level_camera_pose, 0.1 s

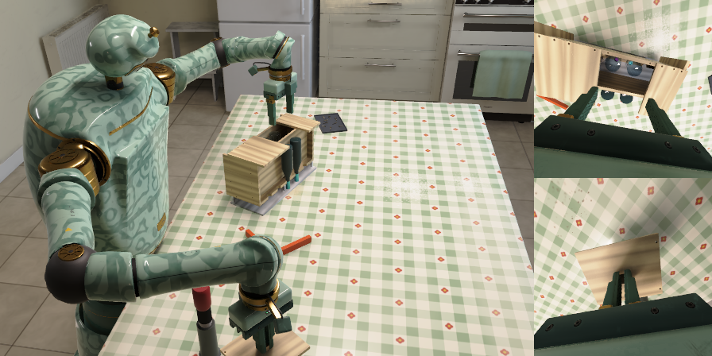R -35 808 696, 2 100 2, -76 3 -65, 7. L 15 725 1489, 0 100 0, 57 0 82, 84. Base. Camera 1723, -2 54 84, 100 4 0
R491702424502600502424503435007 L504681622500600500557500582084 B500500500

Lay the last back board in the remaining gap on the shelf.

R489694429503600503407504462004
